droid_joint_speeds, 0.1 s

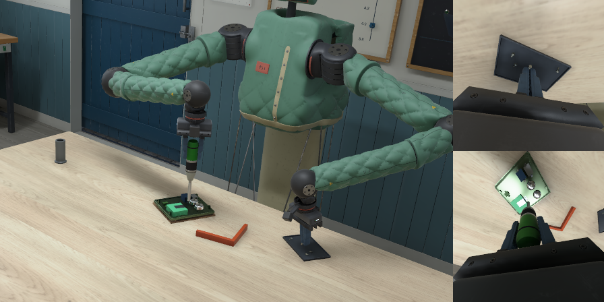R joints 72 26 -76 109 76 -100 39, 687 35 227, 0 0 -100, -64 76 0, 36. L joints 64 70 -89 113 75 -82 -159, 600 444 32, -17 8 -98, -40 -92 0, 2. Torso joints 714. Base. Camera 2084 1066 898, -79 -51 -35, -57 82 9

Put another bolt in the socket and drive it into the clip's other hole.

[0.17, -0.33, -0.04, -0.06, 0.14, -0.07, -0.70, 0.77, -0.11, 0.01, 0.07, 0.51, -0.82, 0.42, 0.96, 1.00, -0.001, 0.000, 0.000, 0.00]
